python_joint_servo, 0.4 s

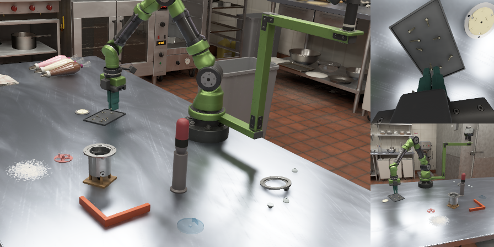R joints 46 26 -11 115 -8 47 -84, 205 -311 41, -4 -1 -100, 22 -98 0, 7. Camera 1037 1230 657, -57 -74 -36, -81 59 6
arm.servo_j([0.798, 0.460, -0.194, 2.011, -0.139, 0.813, -1.460])
arm.gripper.move(0.007)

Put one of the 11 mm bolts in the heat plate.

arm.servo_j([0.677, 0.552, -0.343, 1.850, -0.205, 1.060, -1.079])
arm.gripper.move(0.000)
